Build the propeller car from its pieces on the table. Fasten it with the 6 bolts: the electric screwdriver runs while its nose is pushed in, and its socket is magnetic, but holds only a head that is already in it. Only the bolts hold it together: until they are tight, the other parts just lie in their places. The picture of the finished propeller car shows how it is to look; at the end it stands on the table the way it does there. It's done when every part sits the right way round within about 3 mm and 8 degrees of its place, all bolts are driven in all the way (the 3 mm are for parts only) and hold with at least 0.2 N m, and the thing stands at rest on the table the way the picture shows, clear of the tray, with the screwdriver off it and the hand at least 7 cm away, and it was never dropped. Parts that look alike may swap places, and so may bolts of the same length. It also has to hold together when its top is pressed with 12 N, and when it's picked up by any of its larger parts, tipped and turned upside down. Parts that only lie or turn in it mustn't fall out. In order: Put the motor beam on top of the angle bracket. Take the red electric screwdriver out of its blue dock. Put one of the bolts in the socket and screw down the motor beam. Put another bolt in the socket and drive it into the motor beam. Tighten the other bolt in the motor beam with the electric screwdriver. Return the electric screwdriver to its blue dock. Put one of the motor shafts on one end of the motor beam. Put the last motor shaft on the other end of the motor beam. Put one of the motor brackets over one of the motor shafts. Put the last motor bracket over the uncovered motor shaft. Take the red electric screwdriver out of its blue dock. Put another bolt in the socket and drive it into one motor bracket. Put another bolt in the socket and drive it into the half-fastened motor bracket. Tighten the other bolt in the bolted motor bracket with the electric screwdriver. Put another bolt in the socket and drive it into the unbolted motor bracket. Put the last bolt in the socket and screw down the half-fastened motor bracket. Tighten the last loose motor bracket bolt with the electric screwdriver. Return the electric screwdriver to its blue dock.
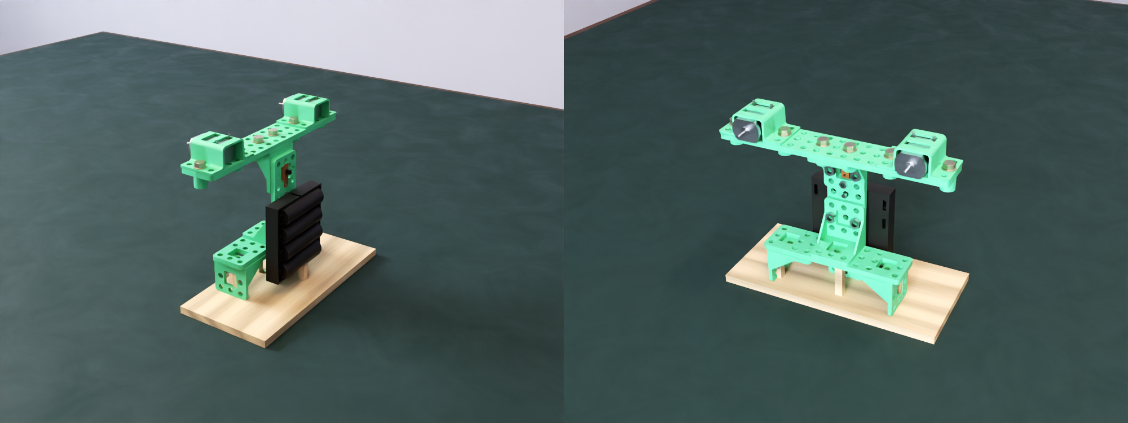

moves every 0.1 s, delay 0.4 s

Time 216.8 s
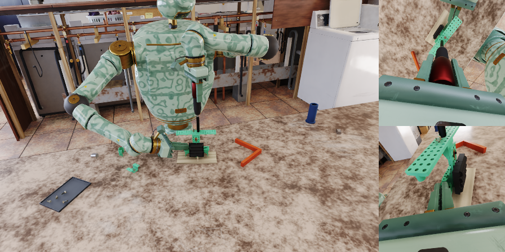C529 R492644468587533536538500408003e385594476 L503591468502600500462501593036e571550491

L491500500
L495502500
L498501500
hold
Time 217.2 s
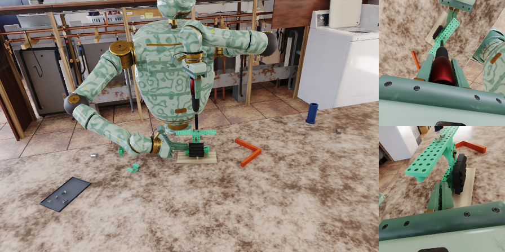C529 R492644468587533536538500408003e385594476 L501587468502600500462501593036e569547490

hold
hold
hold
hold
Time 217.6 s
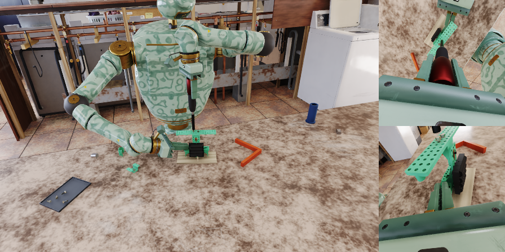C529 R492644468587533536538500408003e385594476 L498587468502600500462501593036e566547489

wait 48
L500500501
L500502501
L500503500
L500503500
L500502500
L500502501
L500502500
L500502500
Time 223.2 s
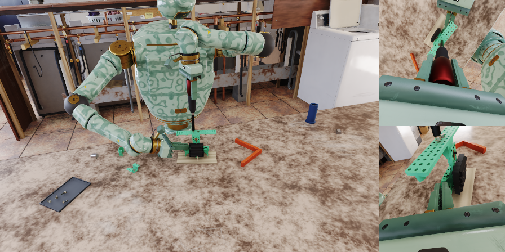C529 R492644468587533536538500408003e385594476 L498588468502600500462501593036e567548489

L500504500
L500504500
L500504500
hold
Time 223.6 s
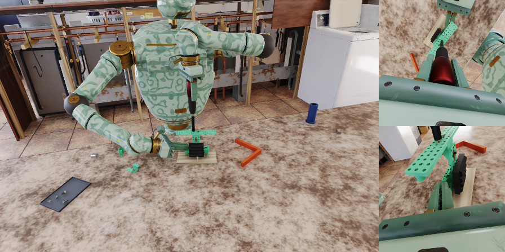C529 R492644468587533536538500408003e385594476 L498589468502600500462501593036e567548489

hold
hold
hold
L500503500
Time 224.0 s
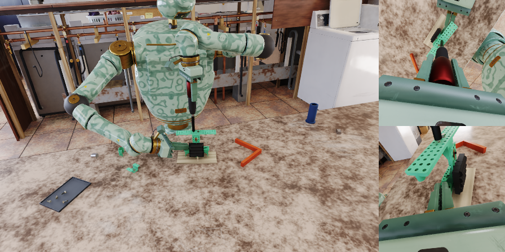C529 R492644468587533536538500408003e385594476 L498590468502600500462501593036e567549489

hold
L500503500
L500504500
hold
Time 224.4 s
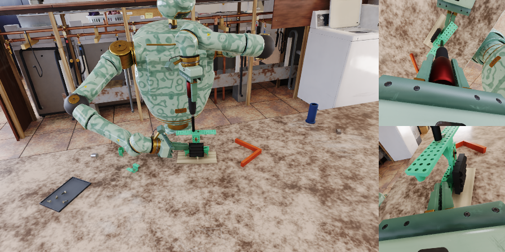C529 R492644468587533536538500408003e385594476 L498590468502600500462501593036e567549489

hold
hold
L500504500
hold
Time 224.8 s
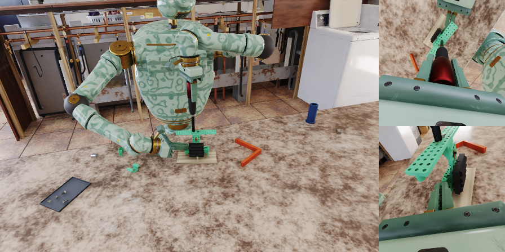C529 R492644468587533536538500408003e385594476 L498590468502600500462501593036e567549489

hold
hold
hold
hold
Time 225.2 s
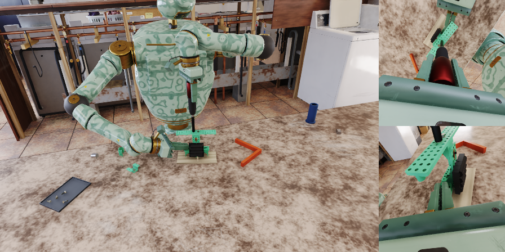C529 R492644468587533536538500408003e385594476 L498591468502600500462501593036e567549489

L500503500
hold
hold
hold
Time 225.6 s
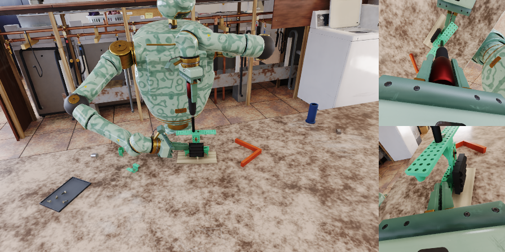C529 R492644468587533536538500408003e385594476 L498591468501600500461501592036e567550489

hold
hold
hold
hold
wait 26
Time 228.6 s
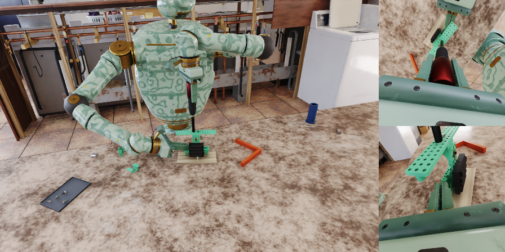C529 R492644468587533536538500408003e385594476 L498591468502600500462501593036e567550489

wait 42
L500502500
L500501500
L500499500
L500498500
L500496501
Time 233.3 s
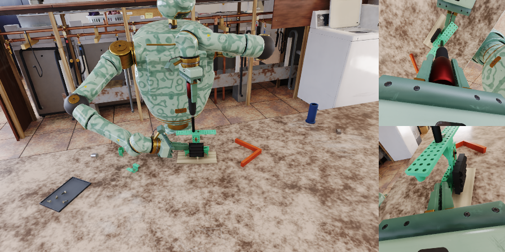C529 R492644468587533536538500408003e385594476 L498591468502600500462501593036e567550489

L500494501
L500492501
L500493500
hold
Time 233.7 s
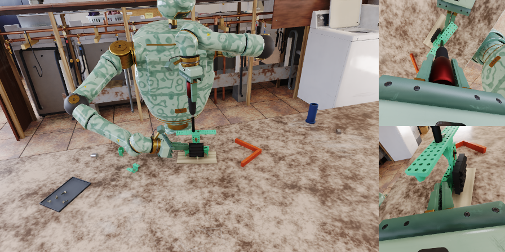C529 R492644468587533536538500408003e385594476 L498590468502600500462501593036e567549489

L500498500
hold
hold
hold
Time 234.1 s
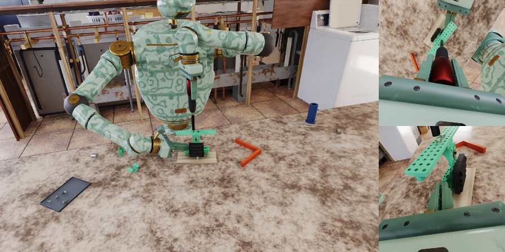C529 R492644468587533536538500408003e385594476 L498588468502600500462501593036e567547489

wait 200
R496501499 L500495500
R492496497e495490498 L500487500
R486489496503502503500 L501483499
R481483494509506506532 L503484497500499500500
R473484496518511510500 L512487493500496500500
R465487498526517514500 L523488491500493500500
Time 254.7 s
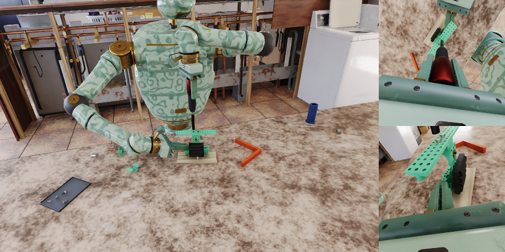C529 R492644468587534536538501407003e384593476 L498587468501600500462501593036e566547490

R459491500532521516500 L534489494500491500500
R457493502534523516500 L543490499499490500500
R457495503534524515500 L548492504499489499500
R457497502534524514500e473475524 L548493508500489499500
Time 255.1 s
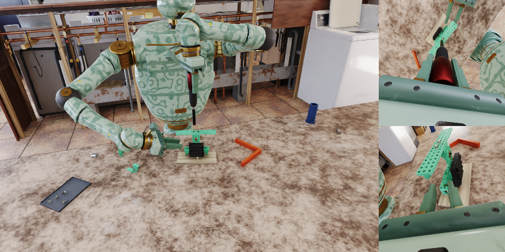C529 R483639466587537533529517406035e377585477 L501581466501600500460500592036e567542491

R456498502535525513500 L548494510501489500500
R457499502535526512500 L548496511501488500500
R457500503534527511500 L548498513500488500500
R456501503534528510500 L547498514500489499500
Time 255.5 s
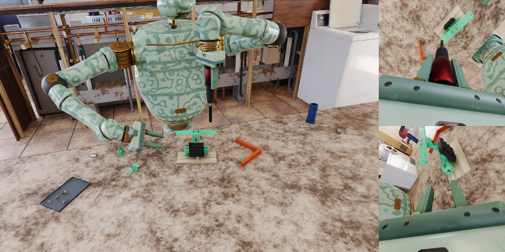C529 R465636466587543522489563423035e363574486 L518577465501600499447501584036e581540498

R456502504534528508500 L547499516500489499500
R456503504533529507500 L547500516500489499500
R455504504533530506500 L547500516501489500500
R455504504533530505500 L546500516501489500500
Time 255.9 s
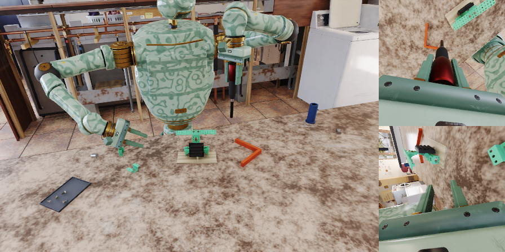C529 R446635468586550512454585475035e352566499 L539576469501600500433500574036e596540511

R455505504532530503500e493494534 L545501517500489499500
R455507504532531502500 L545502519500488499500
R455509504531532501500 L545502520500488499500
R456511504531533500500 L545503519500489500500
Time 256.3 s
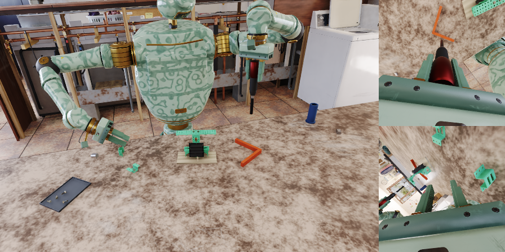C529 R427636470584555501449576540035e345565518 L560576476501600500421500562036e607542527

R460512503529531499500 L545502520501489500500
R464513503526529498500 L545503522501489499500
R472514503520523498500 L545503523500489499500
R483514502514517498500 L545503523500489500500
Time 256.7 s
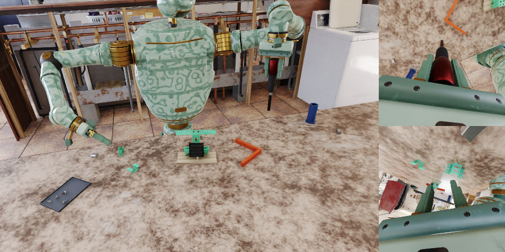C529 R408638472580559490479544587035e343563532 L579577484501600500412501547036e614546543

R492509501508510499500 L545504523500489500500
R497504501 L543504523500488499500
L542504524501488499500
L543504525501489499500e499512518
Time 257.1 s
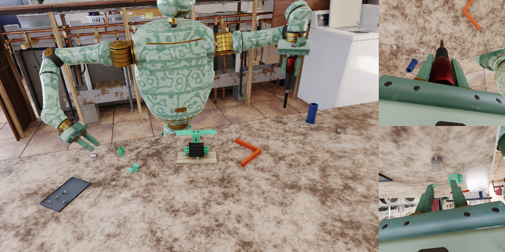C529 R393643473575563480520507598035e343561537 L599579493501600501405500532036e617551557

L543505525500489499500
L541506526500489500500
L538506528500489500500
L536508529500489499500
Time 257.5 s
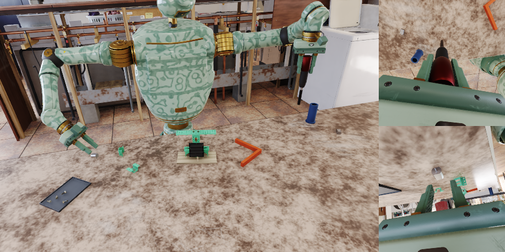C529 R391646473574564478529499596035e343561536 L618581503500600501401500515036e617555569

L533510531500489499500
L530512534501489499500e495503521
L521512532501490499500
L510511526500493500500e493499522
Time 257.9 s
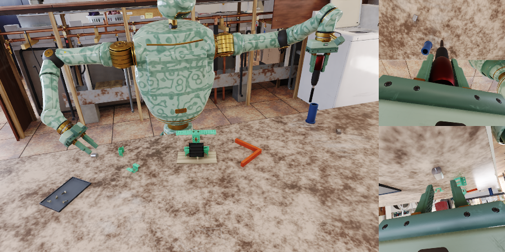C529 R391646473574564478529500596035e343561537 L636584514500600501400500498036e616559576

Re500500500 L503514517500496500500
L501518507e496503511
L500525501
R500499500 L499531499
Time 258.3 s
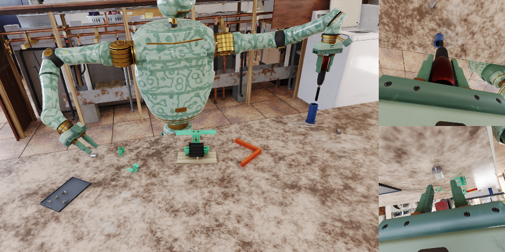C529 R391646473574564478529500596035e343560536 L648589528500600502402500482036e614561585

L499534500
L500534500e497511505
L500529500
L499522500
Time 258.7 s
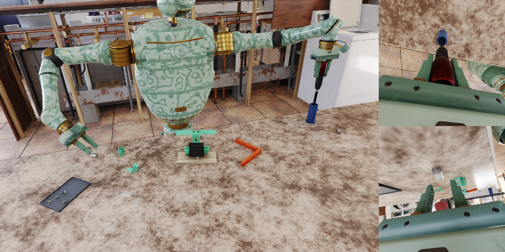C529 R391646473574564478529500596035e343560536 L649598532500600502402500479036e612563590

L499513500
L500507500
L500503500
L500502500
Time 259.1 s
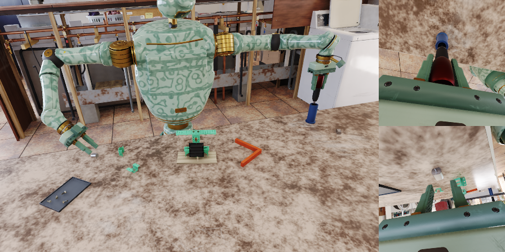C529 R391646473574564478529500596035e343561537 L649613532500600502402500479036e611567592

L500502500
L500502500
hold
hold
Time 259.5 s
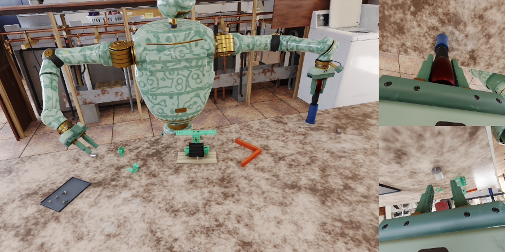C529 R391646473574564478529500596035e343561537 L649617532500600502402500479036e611567593

hold
hold
hold
hold
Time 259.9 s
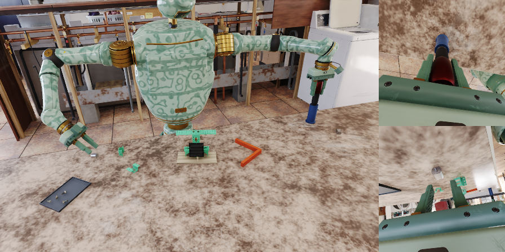C529 R391646473574564478529500596035e343561537 L649619532500600502402501479036e611567593

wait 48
R499504499500499500500
R499509498500498501500
R499512498
R499512499
R499510500
R500507500
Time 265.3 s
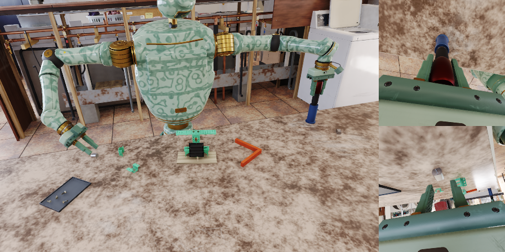C529 R391647473574564479528500596035e343561536 L649619532500600502402501479036e611567593

R500504500
hold
hold
R499500500500500500480
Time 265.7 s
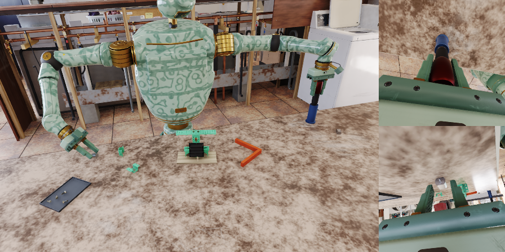C529 R391652472574564479527500596035e343563531 L649619532500600502402501479036e611567593

hold
hold
hold
hold
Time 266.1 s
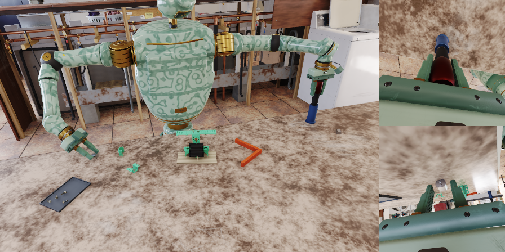C529 R391652472574564479527500596034e343563531 L649619532500600502402501479036e611567593

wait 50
R500498500 L499500500500500500521
R501491500499499500500
R501486499496496501500
R503484496486488504500
R506486491476479506500 L500498501
R509488486470473508500 L500491500
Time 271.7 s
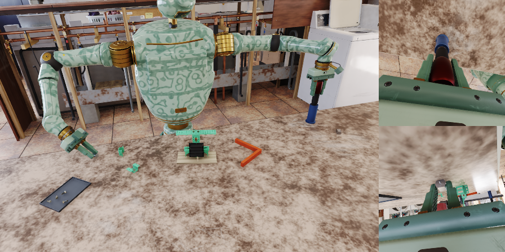C529 R391652472574564479527500596019e343563531 L649619531501600502402501479044e611567593

R511491483467471509500 L500483500
R512493481466471509500 L500474500
R513495481466471509500 L501468500
R513498481466471509500 L501466500e503496494
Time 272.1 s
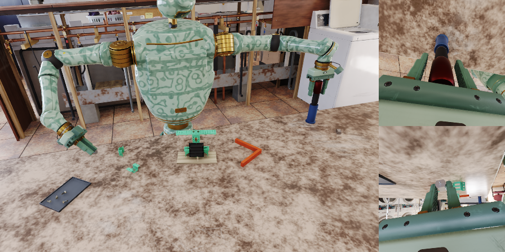C529 R392646470574564479509521597019e343562534 L649618532500600502402501479057e611567593

R513499480466471509500 L499468500
R513499480466471509500 L494473497
R513500481466471510500 L486479493
R512501480466471510500 L474482485
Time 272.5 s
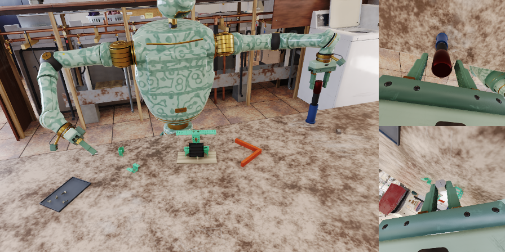C529 R397644462574564480465562570019e343563529 L649608531501600502402501479057e612565592

R512501479466471510500 L465483479
R512503479466471510500 L460485475
R512504480466471510500 L457487474
R512506481466471510500 L454488474
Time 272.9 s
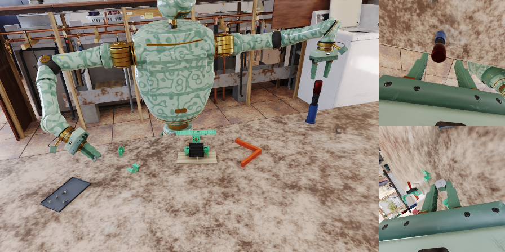C529 R402644453573565479436576510019e345565520 L646596530501600502402501479057e612563590

R512507483467472509500 L453489474
R510509486469474509500 L453490474
R508510489473478508500 L452491474
R504509493480483506500 L451493474
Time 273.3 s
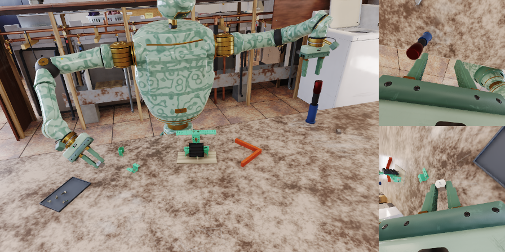C529 R407646444573565479436554446019e348565510 L630589520501600502402502479057e614559586

R501507497487489504500 L451495475
R501503500494495502500 L451496475e502496461
R500501501e500502501 L452496475e500491460
L453497475
